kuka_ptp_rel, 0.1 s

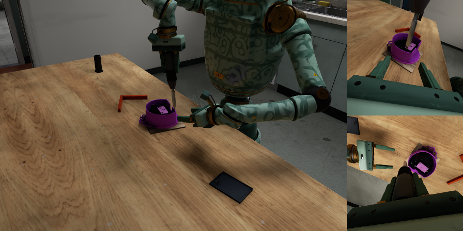R joints 111 1 -99 76 -100 95 9, 479 74 260, -5 13 -99, 57 -81 -13, 37. L joints 27 49 -36 98 132 -61 121, 461 160 103, 17 -91 -38, -98 -20 3, 70. Torso joints 302. Base. Camera 1039 873 649, -50 -70 -52, -82 57 2

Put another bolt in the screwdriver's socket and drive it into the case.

R: PTP_REL {A1 0.52, A2 -0.96, A3 -1.02, A4 -0.12, A5 -0.59, A6 0.72, A7 0.55}
R: GRIP(27.2)
L: PTP_REL {A1 1.11, A2 -4.84, A3 0.23, A4 -5.49, A5 4.52, A6 -4.43, A7 -4.17}
